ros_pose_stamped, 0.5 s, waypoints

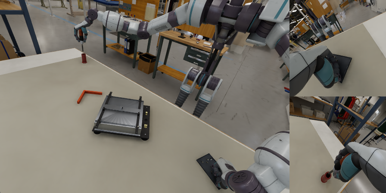R 373 -1038 217, 5 6 -100, 58 -82 -2, 23, tips 20 34 153, 34 77 154, 9 77 154. L 582 344 3, -5 -2 -100, 91 41 -6, 0, tips 24 -49 133, 28 -65 135, 9 -54 89. Base. Camera 1074 167 652, -68 -42 -60, -61 78 15
right_pose: {position: {x: 0.3725, y: -1.0384, z: 0.2167}, orientation: {x: -0.953, y: -0.302, z: -0.033, w: 0.020}}
right_gripper: {position: 0.0226}
right_thumb: {thumb_x: 0.0203, thumb_y: 0.0338, thumb_z: 0.1530}
right_index: {index_x: 0.0335, index_y: 0.0768, index_z: 0.1539}
right_middle: {middle_x: 0.0088, middle_y: 0.0768, middle_z: 0.1542}
left_pose: {position: {x: 0.5817, y: 0.3438, z: 0.0029}, orientation: {x: -0.541, y: -0.841, z: 0.023, w: 0.016}}
left_gripper: {position: 0.0000}
left_thumb: {thumb_x: 0.0242, thumb_y: -0.0494, thumb_z: 0.1329}
left_index: {index_x: 0.0281, index_y: -0.0653, index_z: 0.1350}
left_middle: {middle_x: 0.0086, middle_y: -0.0541, middle_z: 0.0886}
base: {forward: 0.0000, left: 0.0000, turn_left: 0.000}

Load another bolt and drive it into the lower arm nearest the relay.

right_pose: {position: {x: 0.3722, y: -1.0379, z: 0.2182}, orientation: {x: -0.953, y: -0.302, z: -0.033, w: 0.020}}
right_gripper: {position: 0.0077}
right_thumb: {thumb_x: 0.0233, thumb_y: 0.0588, thumb_z: 0.1450}
right_index: {index_x: 0.0317, index_y: 0.0658, index_z: 0.1503}
right_middle: {middle_x: 0.0078, middle_y: 0.0649, middle_z: 0.1492}
left_pose: {position: {x: 0.5824, y: 0.3446, z: 0.0297}, orientation: {x: -0.541, y: -0.841, z: 0.023, w: 0.016}}
left_thumb: {thumb_x: 0.0250, thumb_y: -0.0516, thumb_z: 0.1316}
left_index: {index_x: 0.0288, index_y: -0.0625, index_z: 0.1336}
left_middle: {middle_x: 0.0087, middle_y: -0.0542, middle_z: 0.0819}
base: {forward: 0.0001, left: -0.0001, turn_left: 0.000}
